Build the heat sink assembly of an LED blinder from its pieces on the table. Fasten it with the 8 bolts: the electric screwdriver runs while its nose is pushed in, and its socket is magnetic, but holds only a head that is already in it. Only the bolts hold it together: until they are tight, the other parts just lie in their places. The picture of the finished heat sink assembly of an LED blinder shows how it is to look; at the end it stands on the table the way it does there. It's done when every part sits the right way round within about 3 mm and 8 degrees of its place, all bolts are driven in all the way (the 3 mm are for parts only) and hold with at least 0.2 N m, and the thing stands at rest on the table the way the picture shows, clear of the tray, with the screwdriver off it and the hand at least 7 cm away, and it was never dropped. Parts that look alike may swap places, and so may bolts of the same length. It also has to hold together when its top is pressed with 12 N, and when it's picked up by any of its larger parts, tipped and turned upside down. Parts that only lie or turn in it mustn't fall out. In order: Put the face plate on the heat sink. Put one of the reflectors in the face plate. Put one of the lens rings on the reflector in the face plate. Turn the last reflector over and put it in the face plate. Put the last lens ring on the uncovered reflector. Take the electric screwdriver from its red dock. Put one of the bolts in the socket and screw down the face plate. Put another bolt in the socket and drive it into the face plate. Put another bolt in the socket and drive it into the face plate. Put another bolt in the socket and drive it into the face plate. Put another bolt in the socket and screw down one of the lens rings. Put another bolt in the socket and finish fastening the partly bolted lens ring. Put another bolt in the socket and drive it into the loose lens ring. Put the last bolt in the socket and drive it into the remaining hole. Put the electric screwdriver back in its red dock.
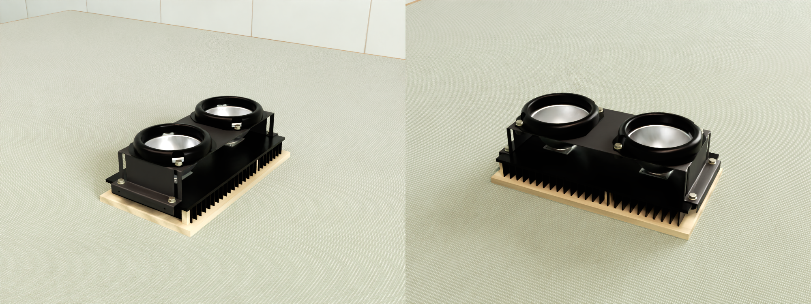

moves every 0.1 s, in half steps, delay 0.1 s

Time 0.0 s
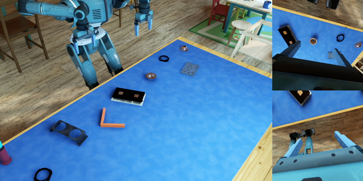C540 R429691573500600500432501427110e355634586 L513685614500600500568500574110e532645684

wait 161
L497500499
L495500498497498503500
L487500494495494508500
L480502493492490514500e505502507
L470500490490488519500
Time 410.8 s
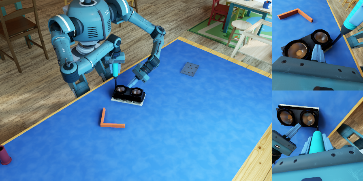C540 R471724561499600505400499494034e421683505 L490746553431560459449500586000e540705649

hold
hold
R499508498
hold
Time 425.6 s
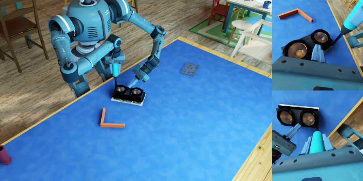C540 R471724561499600505400499494034e421683505 L490746553431560459449500586000e540705649

hold
hold
hold
hold
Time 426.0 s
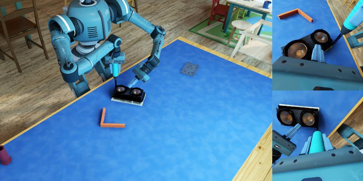C540 R471724561499600505400500494034e421683505 L490746553431560459449500586000e540705649

hold
hold
hold
hold
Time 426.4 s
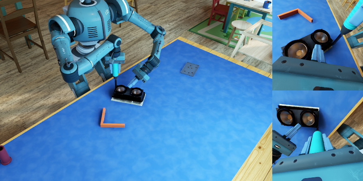C540 R471724561499600505400500494034e421683505 L490746553431560459449500586000e540705649

hold
hold
R498506501
R499502503
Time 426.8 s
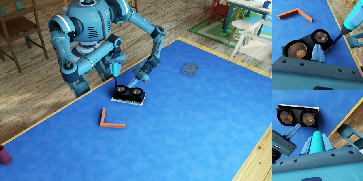C540 R471724561499600505400499494034e421683505 L490746553431560459449500586000e540705649

R500498504
R499494503
R498490501
R500484500
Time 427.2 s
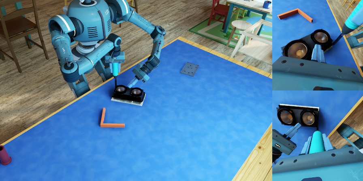C540 R471723562499600504400500494034e422682505 L490746553431560459449500586000e540705649

R500480500e503476497
R500478500e502468495
R502478499
R502480499
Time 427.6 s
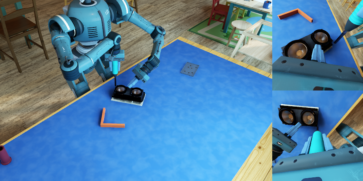C540 R470720562499600504400499494034e422678504 L490746553431560459449500586000e540705649

R499488498
R499494498
hold
hold
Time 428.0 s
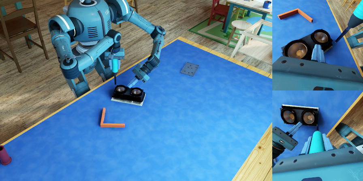C540 R470717562499600504400499494034e422677504 L490746553431560459449500586000e540705649

hold
hold
hold
hold
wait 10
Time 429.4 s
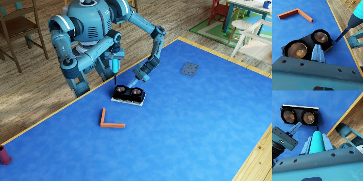C540 R470717562499600505400499494034e422677504 L490746553431560459449500586000e540705649

hold
hold
hold
hold
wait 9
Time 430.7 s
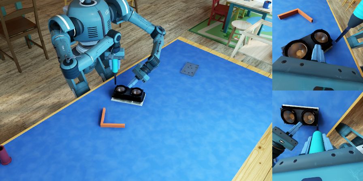C540 R470717562499600505400499494034e422677504 L490746553431560459449500586000e540705649

hold
hold
hold
hold
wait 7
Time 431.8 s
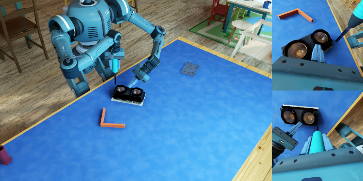C540 R470717562499600505400499494034e422677504 L490746553431560459449500586000e540705649

hold
hold
hold
hold
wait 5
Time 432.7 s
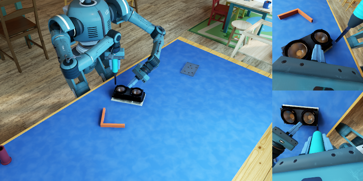C540 R470717562499600505400499494034e422677504 L490746553431560459449500586000e540705649

hold
hold
hold
hold
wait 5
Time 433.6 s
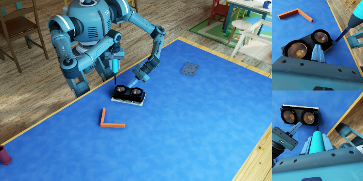C540 R470717562499600505400499494034e422677504 L490746553431560459449500586000e540705649

hold
hold
hold
hold
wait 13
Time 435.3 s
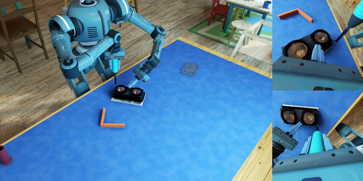C540 R470717562499600505400499494034e422677504 L490746553431560459449500586000e540705649

hold
hold
hold
hold
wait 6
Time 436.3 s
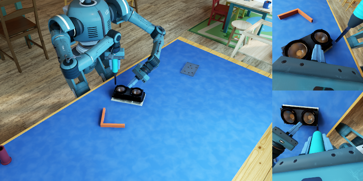C540 R470717562499600505400499494034e422677504 L490746553431560459449500586000e540705649

hold
hold
hold
hold
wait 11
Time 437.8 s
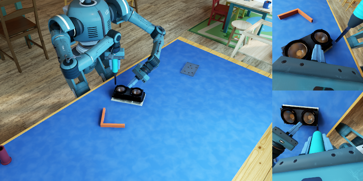C540 R470717562499600505400499494034e422677504 L490746553431560459449500586000e540705649

hold
hold
hold
hold
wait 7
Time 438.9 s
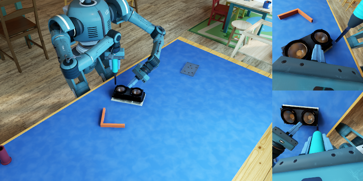C540 R470717562499600505400499494034e422677504 L490746553431560459449500586000e540705649

hold
hold
hold
hold
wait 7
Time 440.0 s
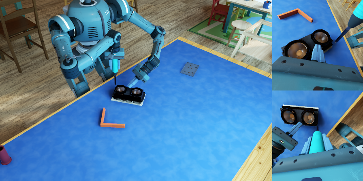C540 R470717562499600505400499494034e422677504 L490746553431560459449500586000e540705649

hold
hold
hold
hold
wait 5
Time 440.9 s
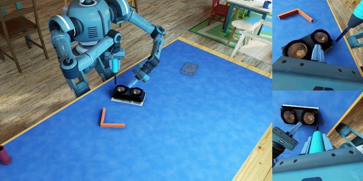C540 R470717562499600505400499494034e422677504 L490746553431560459449500586000e540705649

hold
hold
hold
hold
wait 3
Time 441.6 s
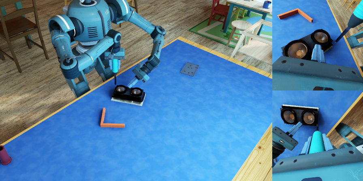C540 R470717562499600505400499494034e422677504 L490746553431560459449500586000e540705649

hold
hold
hold
hold
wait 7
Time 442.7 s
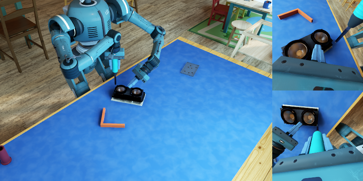C540 R470717562499600505400499494034e422677504 L490746553431560459449500586000e540705649

R500500500
R499502498
R498506494496500500500
R496510491493500498500
R496510489493500498500
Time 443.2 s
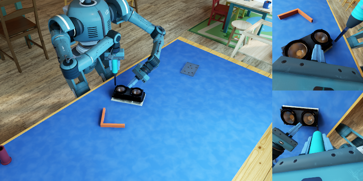C540 R470718561499600503400499494034e422677504 L490746553431560459449500586000e540705649

R496506491495500498500
R498504494
hold
hold
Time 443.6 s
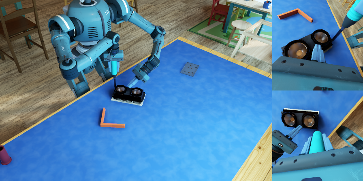C540 R469720559500600499400500494034e421677504 L490746553431560459449500586000e540705649

hold
hold
hold
hold
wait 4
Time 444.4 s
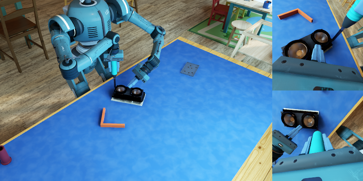C540 R469720559500600499400500494034e421677504 L490746553431560459449500586000e540705649

hold
hold
hold
hold
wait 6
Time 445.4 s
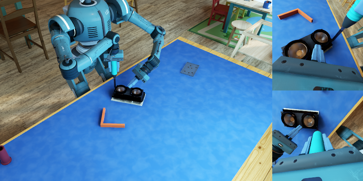C540 R469720559500600499400500494034e421677504 L490746553431560459449500586000e540705649

hold
hold
hold
hold
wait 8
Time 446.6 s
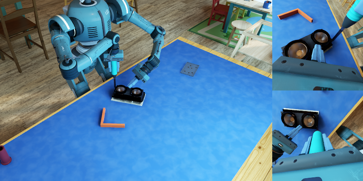C540 R469720559500600499400500494034e421677504 L490746553431560459449500586000e540705649

hold
hold
hold
hold
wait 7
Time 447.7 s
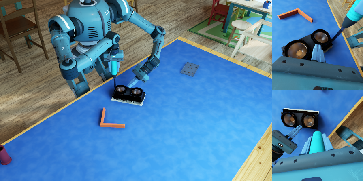C540 R469720559500600499400500494034e421677504 L490746553431560459449500586000e540705649

hold
hold
hold
hold
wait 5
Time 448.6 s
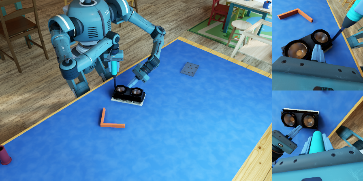C540 R469720559500600499400500494034e421677504 L490746553431560459449500586000e540705649

hold
R505500496
R509500495
R509500496
R504500499
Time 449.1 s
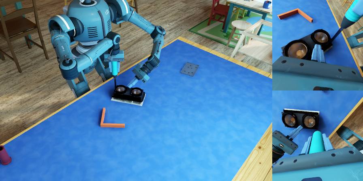C540 R470720559500600500400500494034e421677504 L490746553431560459449500586000e540705649

R500502500
R500504500
R500504500
R500502500
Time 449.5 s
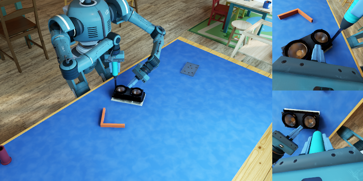C540 R471721559500600499400500494034e421677504 L490746553431560459449500586000e540705649

R500502500
R500504500
hold
hold
R502504499
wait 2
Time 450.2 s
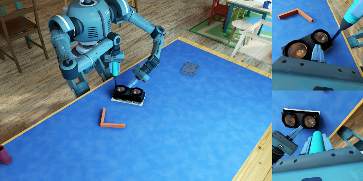C540 R471721559500600499400500494034e421678504 L490746553431560459449500586000e540705649

R499504498
hold
hold
hold
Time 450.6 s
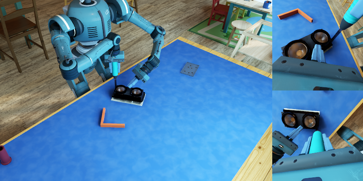C540 R471721559500600500400500494034e421678504 L490746553431560459449500586000e540705649

hold
R502504499
R504500499
R504498500
R503500501
R501500502
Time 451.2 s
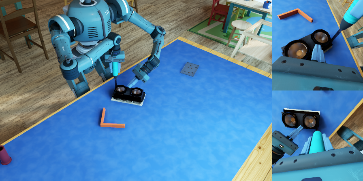C540 R471721559500600499400500494034e422678504 L490746553431560459449500586000e540705649

R498500501
R498500501
R498500501
R497500499
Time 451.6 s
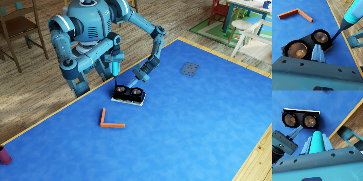C540 R471721559501600499400501494034e422678504 L490746553431560459449500586000e540705649

hold
R499500496
hold
R500498496
